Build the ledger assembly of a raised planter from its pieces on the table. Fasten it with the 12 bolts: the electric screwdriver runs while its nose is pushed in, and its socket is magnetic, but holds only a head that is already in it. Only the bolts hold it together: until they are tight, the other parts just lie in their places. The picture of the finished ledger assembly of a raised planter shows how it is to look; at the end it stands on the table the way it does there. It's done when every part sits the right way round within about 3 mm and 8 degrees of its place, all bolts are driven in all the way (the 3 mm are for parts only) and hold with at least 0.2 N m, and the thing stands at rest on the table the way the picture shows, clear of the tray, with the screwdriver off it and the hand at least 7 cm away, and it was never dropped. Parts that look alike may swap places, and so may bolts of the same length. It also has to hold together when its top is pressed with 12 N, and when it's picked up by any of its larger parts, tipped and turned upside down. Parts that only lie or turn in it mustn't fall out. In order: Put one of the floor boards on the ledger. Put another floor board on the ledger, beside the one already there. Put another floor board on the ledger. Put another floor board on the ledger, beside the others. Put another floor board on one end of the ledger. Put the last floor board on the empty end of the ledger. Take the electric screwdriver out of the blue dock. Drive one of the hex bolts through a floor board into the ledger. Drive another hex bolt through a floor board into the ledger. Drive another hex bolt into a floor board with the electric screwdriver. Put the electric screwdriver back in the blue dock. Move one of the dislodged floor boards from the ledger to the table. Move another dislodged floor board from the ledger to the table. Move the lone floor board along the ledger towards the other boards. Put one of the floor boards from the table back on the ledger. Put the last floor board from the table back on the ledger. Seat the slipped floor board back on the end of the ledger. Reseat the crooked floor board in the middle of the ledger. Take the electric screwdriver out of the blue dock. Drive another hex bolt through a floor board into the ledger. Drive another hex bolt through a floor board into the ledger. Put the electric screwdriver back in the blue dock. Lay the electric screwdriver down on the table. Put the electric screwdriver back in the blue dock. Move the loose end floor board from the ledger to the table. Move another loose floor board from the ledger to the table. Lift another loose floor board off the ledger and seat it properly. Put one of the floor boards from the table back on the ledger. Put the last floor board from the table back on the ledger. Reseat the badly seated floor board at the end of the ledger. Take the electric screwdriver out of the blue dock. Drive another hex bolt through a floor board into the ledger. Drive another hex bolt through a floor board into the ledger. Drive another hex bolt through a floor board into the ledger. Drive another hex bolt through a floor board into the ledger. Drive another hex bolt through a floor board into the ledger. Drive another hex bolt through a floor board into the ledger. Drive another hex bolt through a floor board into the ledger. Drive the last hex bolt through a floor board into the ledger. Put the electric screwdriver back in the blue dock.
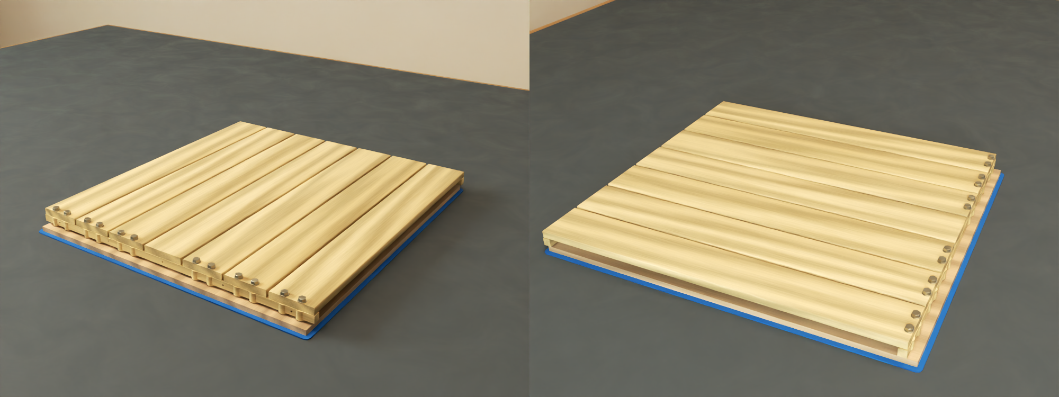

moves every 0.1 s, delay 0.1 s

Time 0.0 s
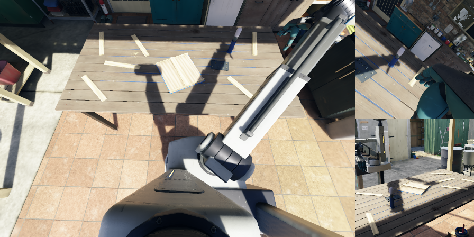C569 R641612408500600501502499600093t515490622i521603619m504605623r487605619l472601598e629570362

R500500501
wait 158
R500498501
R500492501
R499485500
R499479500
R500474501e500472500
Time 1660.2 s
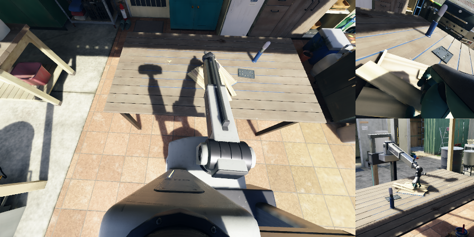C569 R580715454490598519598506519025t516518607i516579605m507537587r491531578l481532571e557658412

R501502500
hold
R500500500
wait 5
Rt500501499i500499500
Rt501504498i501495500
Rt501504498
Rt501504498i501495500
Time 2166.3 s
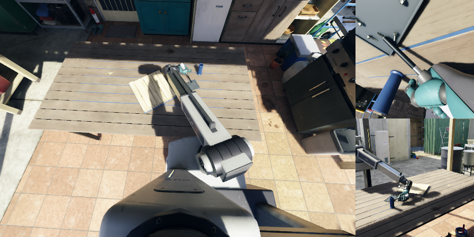C569 R531706446587481545507596527000t535566602i518532575m505529574r492526568l480527569e491678397

R500500495500495500500
R502499495
R504499496
R505500497
R505500497500500501500
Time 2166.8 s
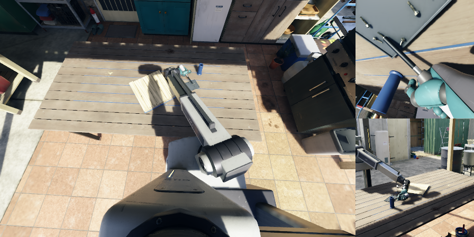C569 R531706444584480550506596527000t535566602i518532575m505529574r492526568l480527569e493678393

R504499496
R503499497
R502499499
hold
R501499500
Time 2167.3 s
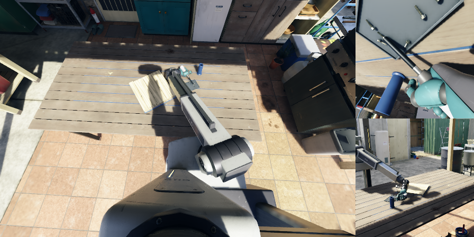C569 R532706442584481550506596527000t535566602i518532575m505529574r492526568l480527569e494678391

hold
hold
hold
hold
hold
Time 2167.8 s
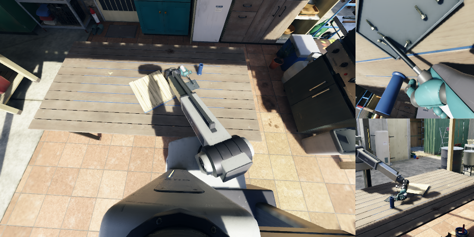C569 R532706442584481550506596527000t535566602i518532575m505529574r492526568l480527569e494678391

hold
hold
hold
hold
Rt499501499
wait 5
Rt499502500
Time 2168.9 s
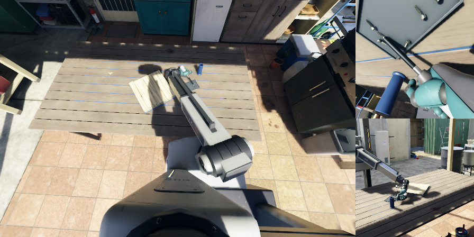C569 R532706442584481550506596527000t535565601i518532575m505529574r492526568l480527569e494678391

R503500500500502501500
R508500499500506501500
R511499498500508500500
R507499497500503500500
R503500496t499502498
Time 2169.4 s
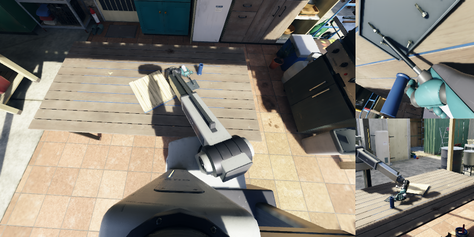C569 R535706441588480544508596527000t536565603i518532575m505529574r492526568l480527569e495678393

R503500495500499501500r499502486
R504500496
R504499495
R504499495
R504500495
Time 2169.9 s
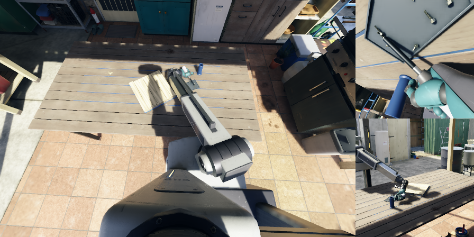C569 R537706438587481545507596527000t535565601i518532575m505529574r491526568l480527569e497678390

R505500496
R504499496
R504499496
R504499496
R504499496r500502486
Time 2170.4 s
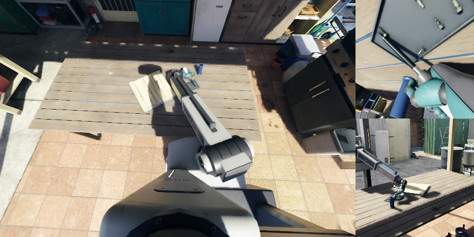C569 R538706436587481545507596527000t535565601i518532575m505529574r491526568l480527569e498677388

hold
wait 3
Rt498502499
hold
hold
hold
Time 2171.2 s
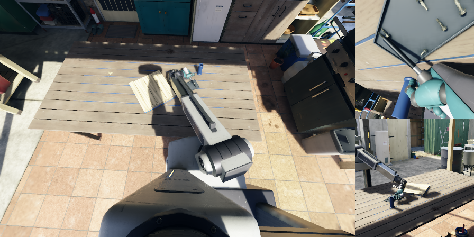C569 R539706435587481545507596527000t535565602i518532575m505529574r492526568l480527569e499677387

hold
hold
hold
hold
Rt499503499
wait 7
Rt499502498
hold
hold
Rt499502499
hold
hold
R504500500500503501500
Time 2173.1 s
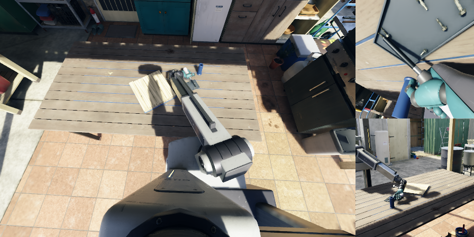C569 R539706435588481544508596527000t535565601i518532575m505529574r492526568l480527569e499677387

R509500501500508501500
R513500501500511500500
R514500501500512500500
R511500500500509501500
R505499500500504501500
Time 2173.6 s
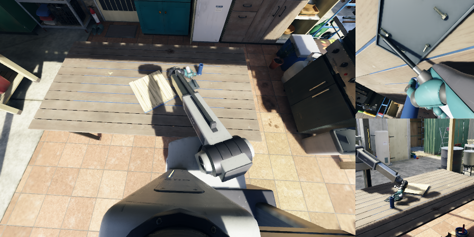C569 R544706435594481529512596525000t535565601i518532575m505529574r492526568l480527569e500678395

R502498499
R502498499501501500500
hold
R502499500
hold
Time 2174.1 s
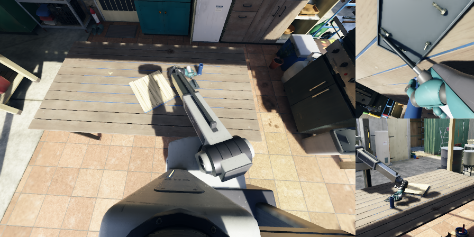C569 R545705435594480527513596526000t535565601i518532575m505529574r492526568l480527569e500677396

R501499499r500502487
R501499499
hold
Rt499502500
hold
hold
hold
Rt499502498
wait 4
R501499500
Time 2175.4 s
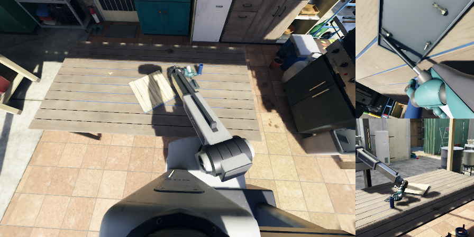C569 R545705435594480526513596526000t535565602i518532575m505529574r492526568l480527569e500677396

R500498502r500502486
R499496504
R497494506l502500482
R495494508
R492495511
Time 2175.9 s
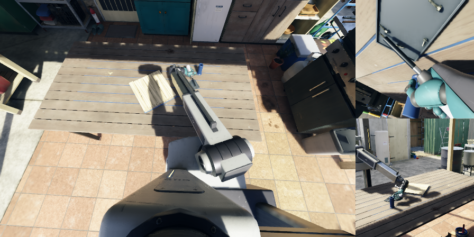C569 R543703438594480527513596526000t535565602i518532575m505529574r492526568l480527569e499676398

R493496510
R497498506
Rt498502499
hold
hold
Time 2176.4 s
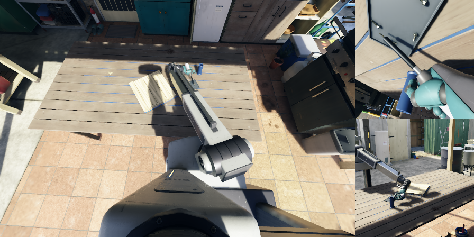C569 R541702440594480527513596526000t535565602i518532575m505529574r492526568l480527569e497675401

hold
Rt499502499
hold
Rl502500481
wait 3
R500498499500500501500
R497490497502500503500
R492483495504500506500
R485480489507499508500
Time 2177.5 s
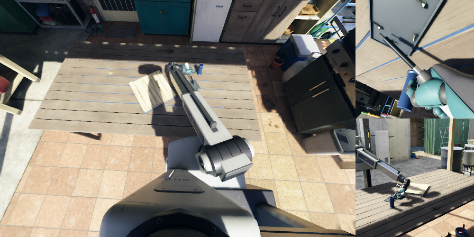C569 R539699438595483526509595529000t535565602i518532575m505529574r492526568l480527569e496671398

R479479484509499510500
R473482478510499512500
R470484474511499512500
R468484471511499512500l503500481
R467485470511500513500
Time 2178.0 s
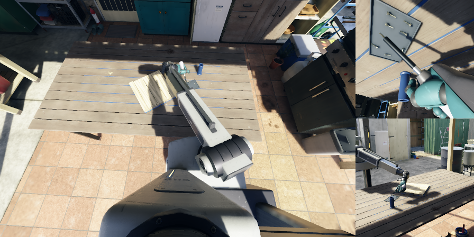C569 R522689424596499527487587548000t535565602i518532575m505529574r492526568l480527569e488657381

R466487469511500513500
R467490469511500512500r499502486
R467492468511499512500l502500481
R467493467511499512500
R470495466511500512500
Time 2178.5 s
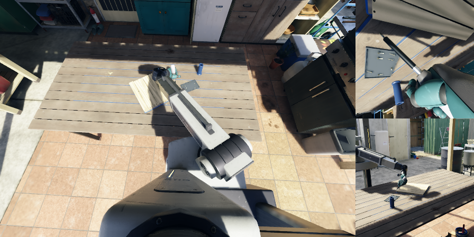C569 R505685409595513530470571563000t535565602i518532575m505529574r491526568l480527569e479649359

R471496464511500513500
R475498465511499513500
R479500467511499512500
R483502472510500511500
R487504478508500510500
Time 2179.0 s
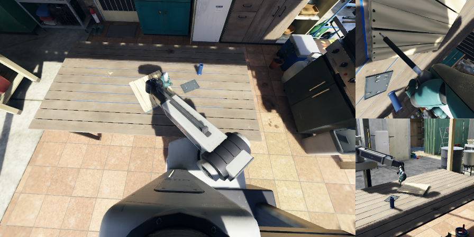C569 R491685390589527535456548576000t535565602i518532575m505529574r491526568l480527569e475647336

R492505484506499508500
R496506489505499506500
R499504495
Rr500502486
hold
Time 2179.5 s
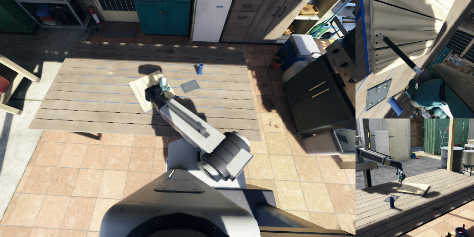C568 R485688392587532539451538578000t535565602i518532575m505529574r492526568l480527569e472649335

hold
hold
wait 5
R501500500
R503502499500501501500
R504503499
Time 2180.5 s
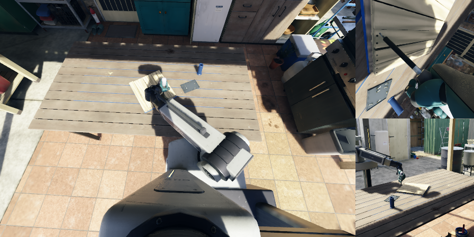C569 R489688385587532538452538579000t535565602i518532575m505529574r492526568l480527569e476649329

R504503499
R502502500
R501501501
Rt499501500
R501501501
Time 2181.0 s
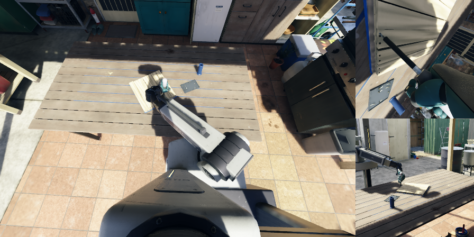C569 R490689385587532538452538579000t535565602i518532575m505529574r492526568l480527569e476650329

R501501501
R501501502t499502499l502500482
hold
hold
R501501501
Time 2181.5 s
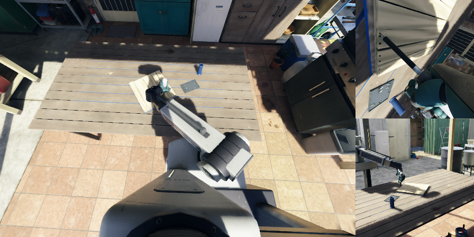C568 R486690391587532538451538579000t535565602i518532575m505529574r492526568l480527569e473651335

R501501502
R501500501
hold
Rt499502498
hold
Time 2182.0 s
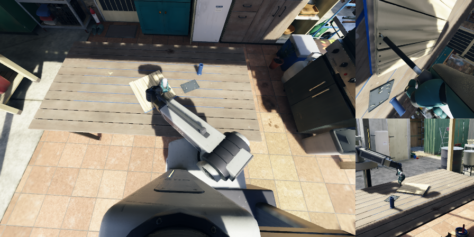C568 R486690391587532538451538579000t535565601i518532575m505529574r492526568l480527569e473651335

hold
Rt499502499l502500481
hold
R500499501
R500498501
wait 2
R501499501
hold
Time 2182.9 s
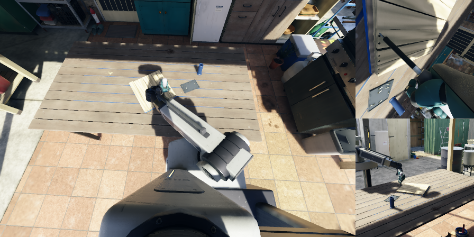C569 R489689385587532538452538579000t535565601i518532575m505529574r492526568l480527569e476650329

hold
Rl503500481
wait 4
Rl502500481
hold
hold
R504500500t499503499
R506500500499500501500
hold
R502500501
